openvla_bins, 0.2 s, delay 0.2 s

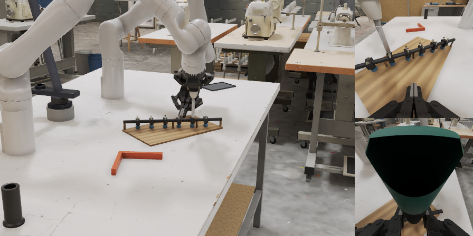R 56 -114 1632, 4 38 93, 100 3 -5, 30. L 21 -20 1784, -25 79 -56, -95 -10 29, 0. Camera 1326, 1 -95 -31

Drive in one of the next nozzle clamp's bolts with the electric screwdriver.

128 129 128 128 128 128 1 128 128 128 128 128 128 0
